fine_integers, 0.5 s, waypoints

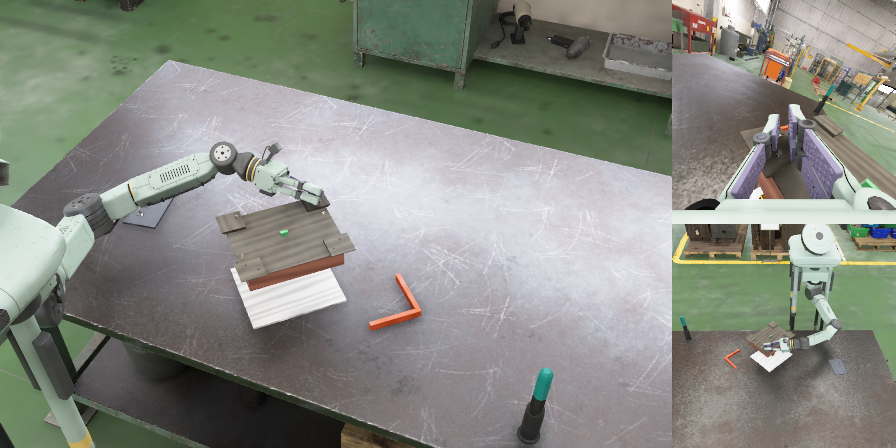R 802 -371 218, 0 -99 -14, -92 -5 38, 11. Base. Camera -465 -984 1448, 66 29 -69, 39 -92 -1
80218,-37120,21808,14867,-9914,8630,1117,0,0,0

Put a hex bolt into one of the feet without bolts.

79859,-30654,24019,17220,-8363,6349,1518,-13,-2,0
